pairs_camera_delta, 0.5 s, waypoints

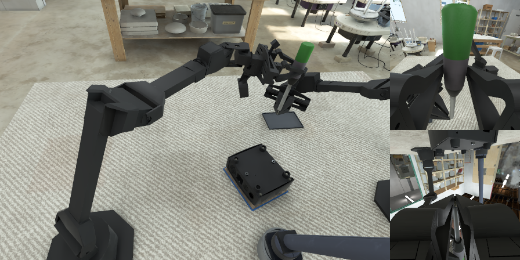R 276 -62 713, -52 56 -64, 85 41 -33, 2. L 275 -165 587, 98 16 12, -3 72 -69, 32. Camera 625, 5 -68 -73

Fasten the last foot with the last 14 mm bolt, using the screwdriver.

R: position x=-2 y=+0 z=-4 rotation rx=-1.2 ry=-0.2 rz=+0.5 grip=-2 | L: position x=+0 y=+0 z=+0 rotation rx=+0.1 ry=+0.0 rz=+0.0 grip=-4
